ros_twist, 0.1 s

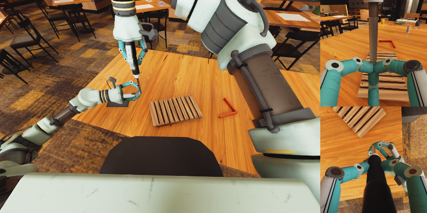R 479 112 359, -1 3 -100, -54 84 3, 22, tips 0 -17 146, 20 11 147, -16 8 147. L 477 108 204, 31 -95 -10, -81 -31 50, 0, tips 0 7 133, 7 -4 133, -7 -4 133. Base. Camera 99 4 598, 58 1 -81, 2 -100 0

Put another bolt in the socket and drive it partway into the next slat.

right_twist: {linear: {x: 0.000, y: 0.000, z: 0.000}, angular: {x: 0.00, y: 0.00, z: 0.00}}
right_gripper: {position: 0.008}
right_thumb: {thumb_x: 0.000, thumb_y: 0.000, thumb_z: 0.000}
right_index: {index_x: 0.000, index_y: 0.000, index_z: 0.000}
right_middle: {middle_x: 0.000, middle_y: 0.000, middle_z: 0.000}
left_twist: {linear: {x: 0.003, y: 0.013, z: -0.001}, angular: {x: 0.00, y: 0.00, z: 0.00}}
left_gripper: {position: 0.000}
left_thumb: {thumb_x: 0.000, thumb_y: 0.000, thumb_z: 0.000}
left_index: {index_x: 0.000, index_y: 0.000, index_z: 0.000}
left_middle: {middle_x: 0.000, middle_y: 0.000, middle_z: 0.000}
cmd_vel: {linear: {x: 0.000, y: 0.000}, angular: {z: 0.00}}
